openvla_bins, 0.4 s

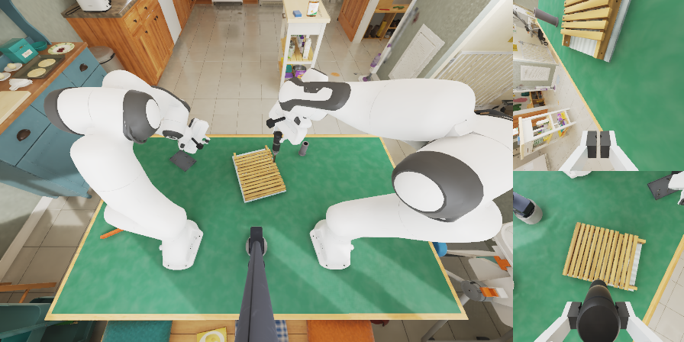R 99 -158 767, -41 64 65, -50 -76 43, 36. L -289 -178 994, 72 17 68, -54 75 39, 4. Head 0 60. Camera 1656, 0 -50 -87

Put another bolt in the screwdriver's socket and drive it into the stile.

134 139 139 128 128 128 84 103 139 136 167 116 201 22 128 128
